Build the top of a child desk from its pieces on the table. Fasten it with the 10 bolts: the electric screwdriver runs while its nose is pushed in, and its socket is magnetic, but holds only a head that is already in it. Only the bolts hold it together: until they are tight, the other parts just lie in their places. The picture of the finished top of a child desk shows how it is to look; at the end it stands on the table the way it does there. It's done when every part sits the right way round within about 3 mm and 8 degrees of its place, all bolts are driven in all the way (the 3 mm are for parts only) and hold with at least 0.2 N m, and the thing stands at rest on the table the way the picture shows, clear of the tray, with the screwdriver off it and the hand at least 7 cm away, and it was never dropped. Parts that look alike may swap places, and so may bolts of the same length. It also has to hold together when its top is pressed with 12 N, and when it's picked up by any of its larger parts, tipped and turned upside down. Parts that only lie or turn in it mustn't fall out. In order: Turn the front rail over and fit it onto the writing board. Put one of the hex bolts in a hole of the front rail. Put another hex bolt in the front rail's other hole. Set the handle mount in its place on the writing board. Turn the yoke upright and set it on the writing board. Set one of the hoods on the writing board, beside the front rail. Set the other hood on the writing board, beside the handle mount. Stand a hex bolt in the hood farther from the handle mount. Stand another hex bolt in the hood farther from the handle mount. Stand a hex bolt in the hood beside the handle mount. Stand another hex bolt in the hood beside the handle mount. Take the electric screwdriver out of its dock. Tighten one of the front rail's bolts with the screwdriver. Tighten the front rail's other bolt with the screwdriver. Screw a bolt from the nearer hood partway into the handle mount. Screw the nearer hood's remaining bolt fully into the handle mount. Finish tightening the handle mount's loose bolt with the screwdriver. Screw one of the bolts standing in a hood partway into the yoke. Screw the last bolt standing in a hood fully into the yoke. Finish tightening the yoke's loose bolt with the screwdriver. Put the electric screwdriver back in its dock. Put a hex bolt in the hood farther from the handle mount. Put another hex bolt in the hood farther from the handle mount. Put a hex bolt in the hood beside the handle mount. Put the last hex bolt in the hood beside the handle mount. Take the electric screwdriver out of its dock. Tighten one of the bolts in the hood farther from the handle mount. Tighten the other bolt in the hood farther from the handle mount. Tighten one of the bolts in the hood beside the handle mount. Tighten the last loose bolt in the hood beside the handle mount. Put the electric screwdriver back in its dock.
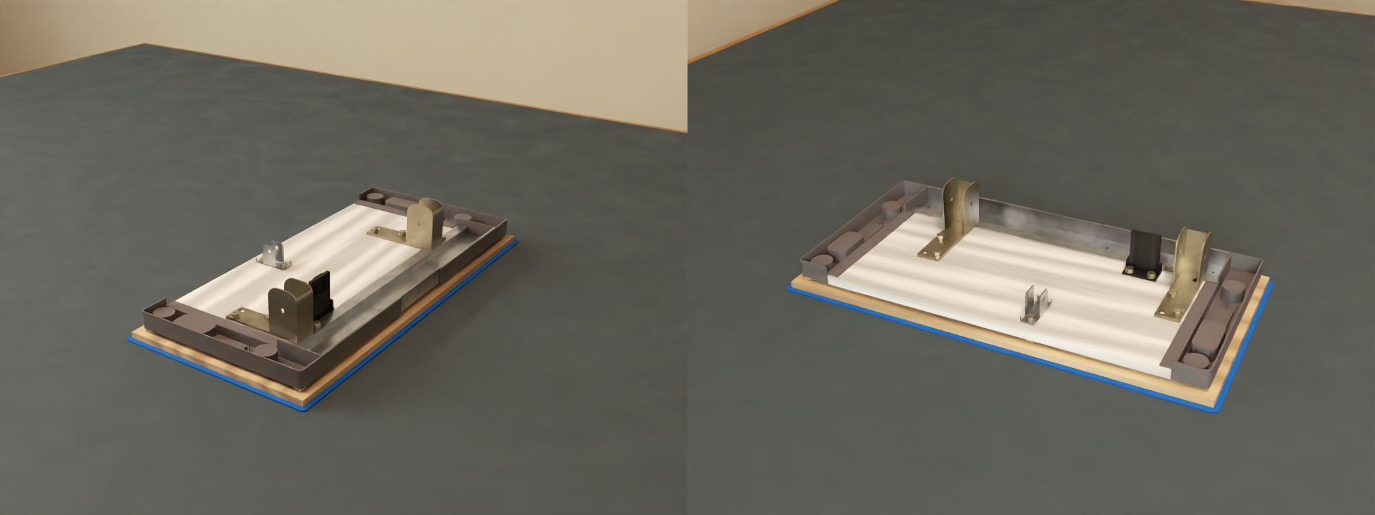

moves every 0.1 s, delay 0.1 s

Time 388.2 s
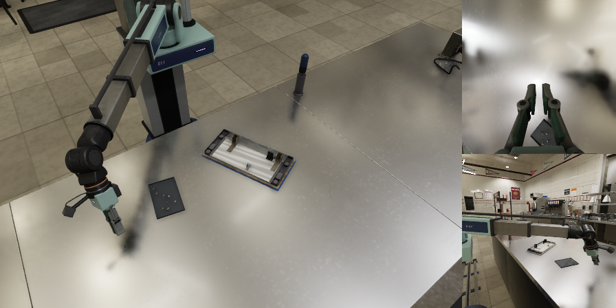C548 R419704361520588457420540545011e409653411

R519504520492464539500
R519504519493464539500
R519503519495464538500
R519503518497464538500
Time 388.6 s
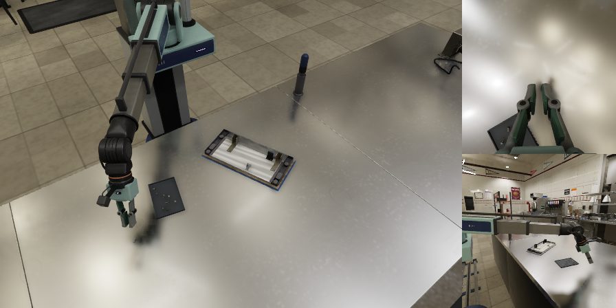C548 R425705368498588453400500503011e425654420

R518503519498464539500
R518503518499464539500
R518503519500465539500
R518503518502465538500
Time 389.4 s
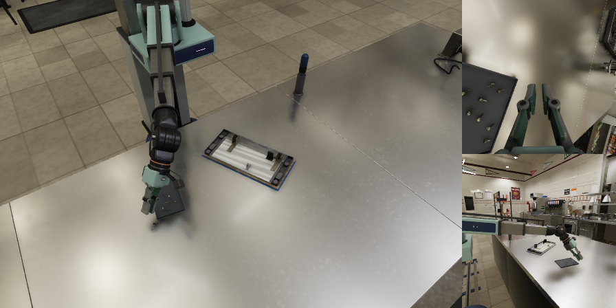C548 R437707381468572439465431437011e450663439

R517503517505469539500
R518503517506469539500
R517503517506470538500
R518503517507471538500
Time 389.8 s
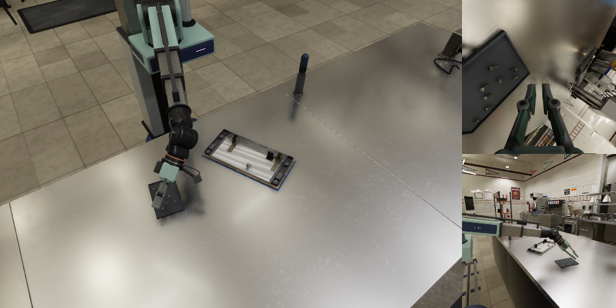C548 R443708386461560430522432430011e458670450

R518503516507473539500
R518502516507473539500
R517503515507474539500
R516503514507476537500
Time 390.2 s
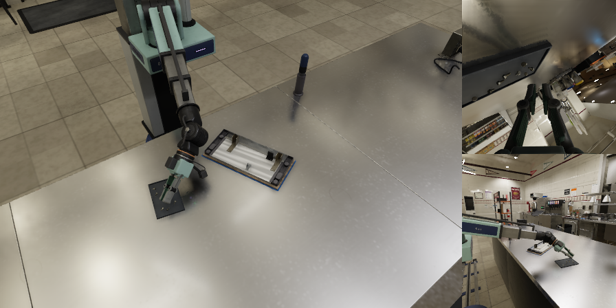C548 R449709392460548422569459440011e464676459

R514506513506479533500
R513508511505483529500
R509509509504487522500
R506510506503491516500
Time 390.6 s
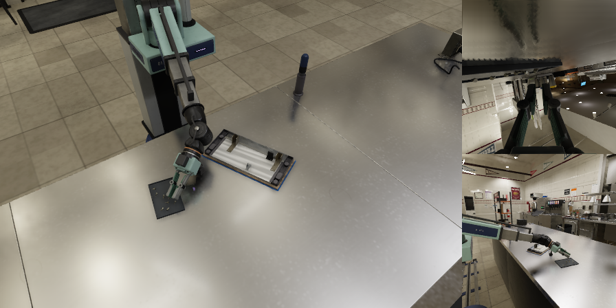C548 R453711396462539416589492456011e467682466

R504509503501495509500
R502507502500497505500
R501504500
hold
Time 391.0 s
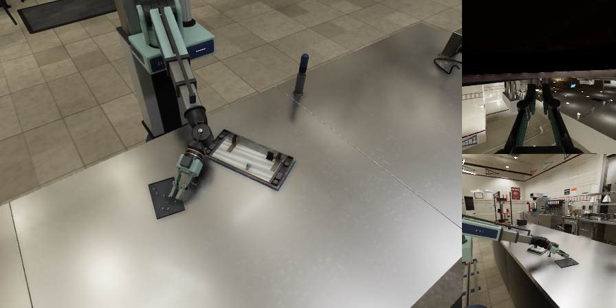C548 R454714397463536414592500460011e467685467

hold
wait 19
R500502501501501500500
R499505501
R498506500
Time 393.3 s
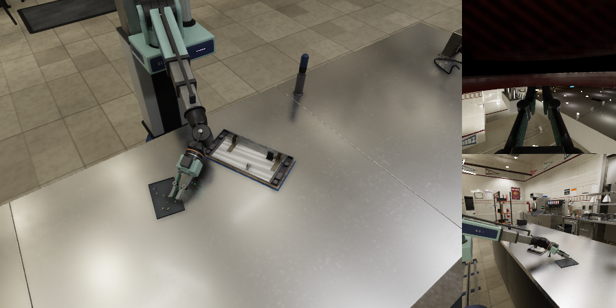C548 R454714397462537415592500460011e467686467

R498506499
R498505498
R499504498
R499503498
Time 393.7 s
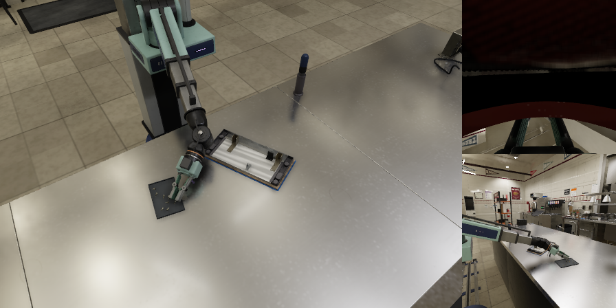C548 R453716396462537415591500460011e467687467

R500503499
R500502499
R500502499
hold
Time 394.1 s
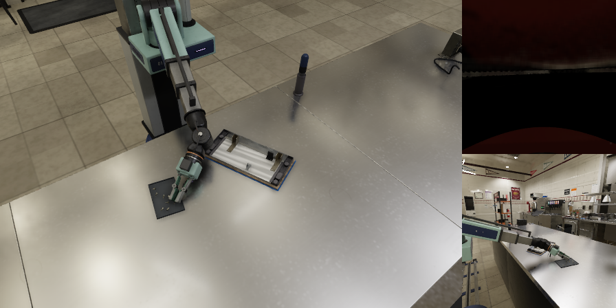C548 R453717396462537415591500460011e467688466

R499502499
hold
R500500500
hold
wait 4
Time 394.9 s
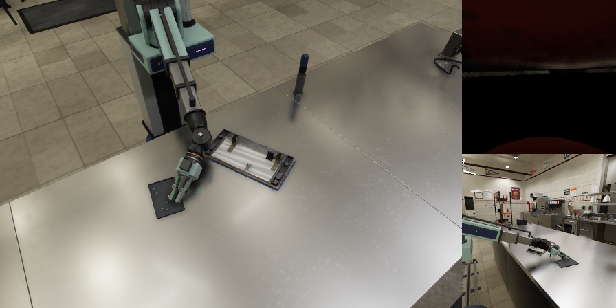C548 R453717396462537415591500460011e467688466

hold
hold
R500500500500500500496
hold
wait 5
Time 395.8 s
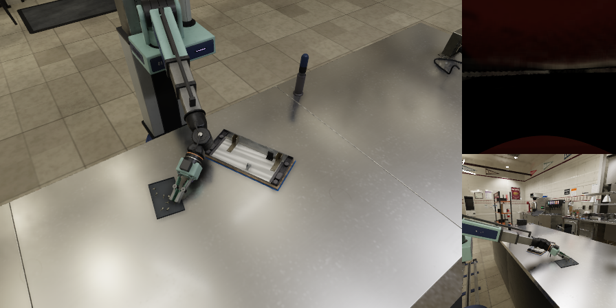C548 R453717396462537415591500460006e467688466

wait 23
R500500500500501499500
R501498501
R503495504500502497500
R508492510502504494500
R514491518504506489500
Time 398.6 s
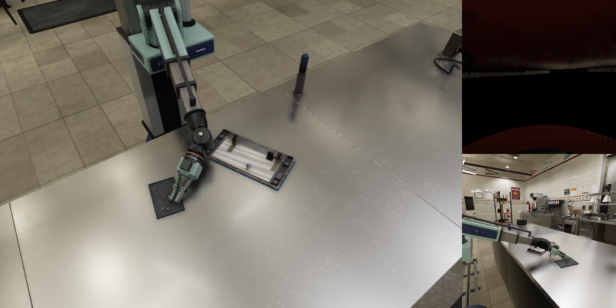C548 R454716396462538416591498458006e468686467

R521490528506510483500
R527489537508514478500
R533490546512517473500
R538492552515519470500
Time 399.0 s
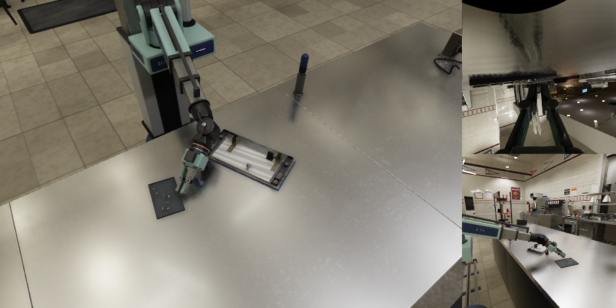C548 R461713406461551424583484447006e474675472

R541493556518520468500
R542493557521520468500
R543493557524519468500
R543493557527518469500
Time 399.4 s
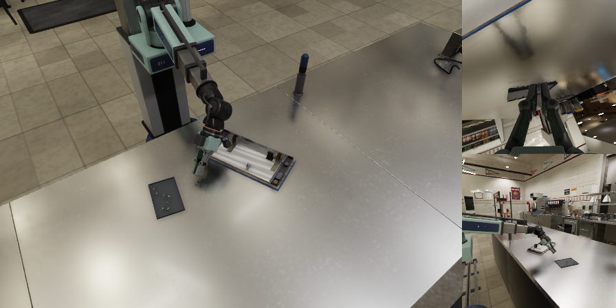C548 R474710425469578445560471425006e480660478

R543493556529516470500
R541493553530514473500
R537496548528511476500
R532499540525509480500
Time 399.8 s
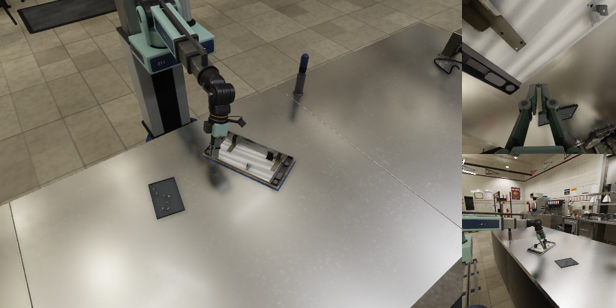C548 R489708445495598482534485407006e481651477

R525502531520506485500
R518503521514504489500
R511505512508502494500
R506505506504501497500
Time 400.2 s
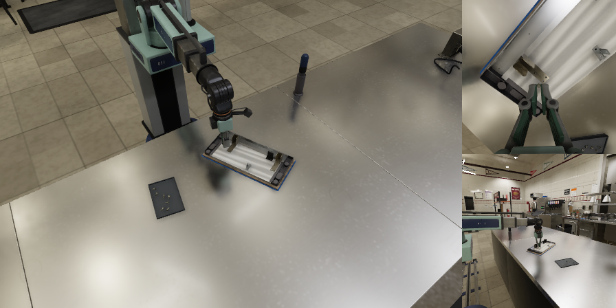C548 R496709454508600499527497404006e480651476

hold
R501502500501500499500
hold
hold
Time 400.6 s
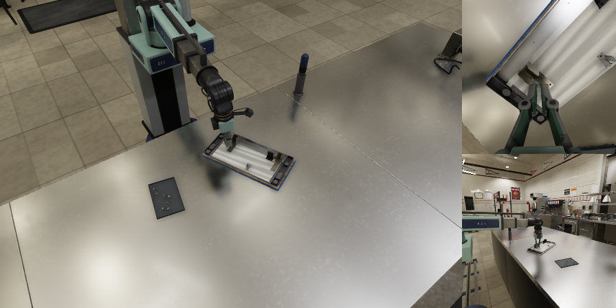C548 R497710455510600502527499404006e480652475

hold
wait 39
R500502501
R501504502
R502505502
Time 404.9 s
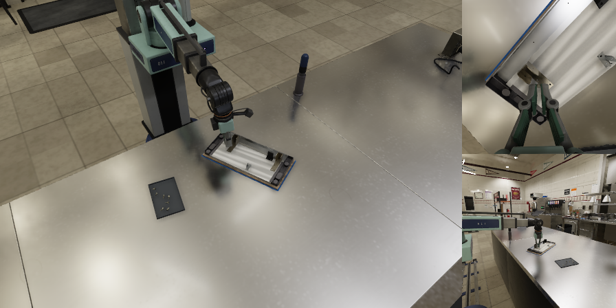C548 R497710455510599502527499404006e480652475

R502504501
R501503501
hold
hold
